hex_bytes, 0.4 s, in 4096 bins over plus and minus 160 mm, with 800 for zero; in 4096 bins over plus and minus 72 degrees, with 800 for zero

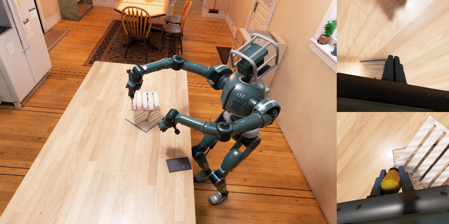R -171 905 1246, -24 96 17, 58 0 82, 28. L 61 1030 1038, -18 93 33, -88 0 -47, 2. Base. Camera 1180, 6 64 76, 100 -9 0

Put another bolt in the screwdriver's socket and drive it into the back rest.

7E88088487E67FE84DDE2800800800800800800FFF800800800
